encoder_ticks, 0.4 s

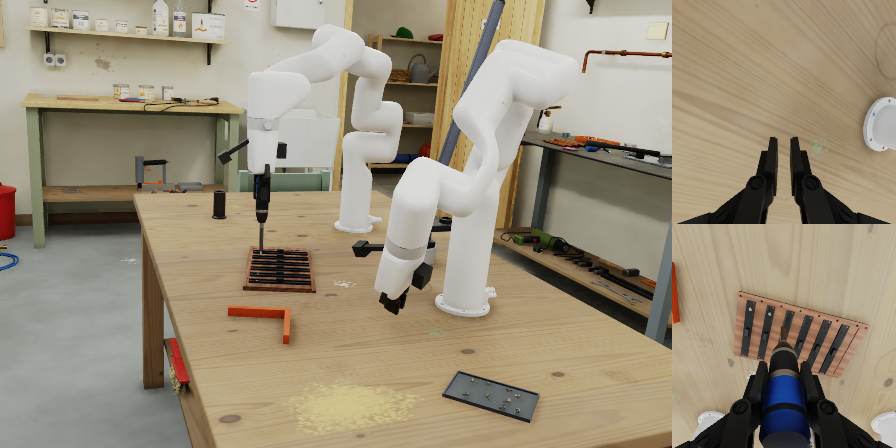R joints 77 20 -42 99 17 66 32, 474 33 215, -1 3 -100, -5 -100 -3, 31. L joints 36 -14 -73 146 1 61 -92, 310 462 92, -17 -42 -89, -81 -46 37, 12. Camera 874 1490 560, -37 -89 -27, -93 36 7
2928,2275,1565,3180,2237,2795,2417,31,2452,1888,1215,3708,2064,2742,997,12

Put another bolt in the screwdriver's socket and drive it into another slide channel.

2917,2309,1581,3196,2233,2764,2388,0,2377,2042,1220,3658,2019,2758,1196,12
